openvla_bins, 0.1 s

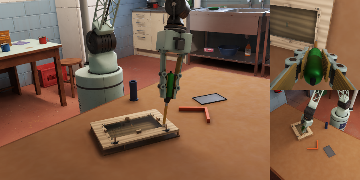R 134 10 1132, -10 99 6, 92 7 38, 31. Base. Camera 574, -5 -94 -35

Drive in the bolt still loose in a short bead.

129 128 128 128 128 128 29 128 128 128
